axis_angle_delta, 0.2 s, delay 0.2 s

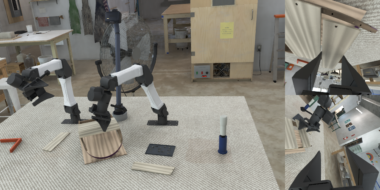R 405 -237 366, 45 88 -14, 36 -4 93, 75. L 399 31 151, 18 -38 -91, 87 49 -3, 61. Camera 1657 535 852, -91 -20 -37, -18 98 -8

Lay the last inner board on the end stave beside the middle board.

right position: 0.0 0.0 0.0; rotation: 0.13 -0.94 -0.31 0.1
left position: -0.6 0.0 -1.3; rotation: 0.58 -0.19 -0.79 1.5; gripper: 5.7
